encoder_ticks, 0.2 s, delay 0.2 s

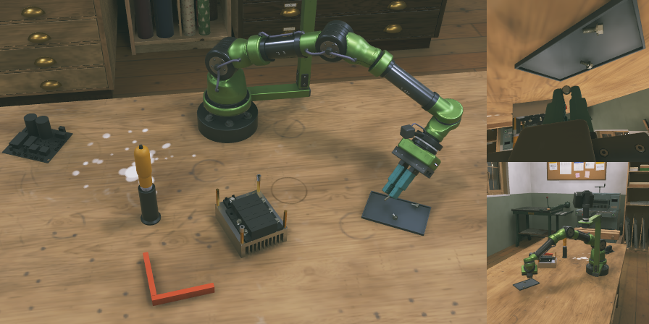R joints -55 61 6 59 -78 106 -82, 381 346 60, 36 -61 -70, 86 51 0, 11. Camera 1372 -139 1070, -74 10 -66, 13 99 0
1425,2741,2120,2719,1160,3259,1111,11

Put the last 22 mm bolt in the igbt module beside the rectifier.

1466,2602,2117,2762,1190,3281,1022,0
